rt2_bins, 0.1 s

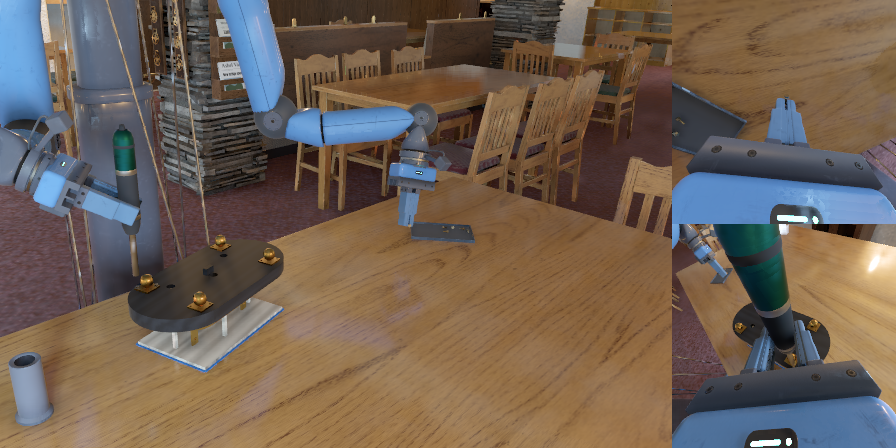R 431 -148 237, 37 81 -46, 91 -42 0, 30. L 378 468 70, 21 -28 -94, -23 -95 23, 2. Base. Camera 1291 -403 573, -74 55 -38, 58 81 3

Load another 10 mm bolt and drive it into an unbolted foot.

0 129 134 135 127 131 130 255 131 109 132 121 118 118 255 128 128 128
